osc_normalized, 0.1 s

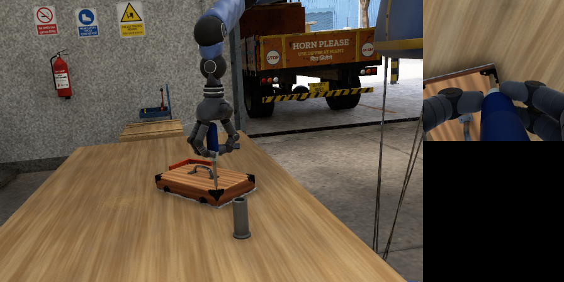R 715 244 927, 5 3 -100, 79 61 6, 17, tips 0 -21 157, 15 15 159, -15 22 159. Base. Camera 542 1303 1222, 16 -96 -23, -99 -15 -8

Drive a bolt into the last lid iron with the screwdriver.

[0.001, -0.003, -0.001, 0.000, 0.000, 0.000, 0.97, 0.000, 0.000, 0.000, 0.000, 0.000, 0.000, 0.000, 0.000, 0.000, 0.000, 0.000, 0.000]
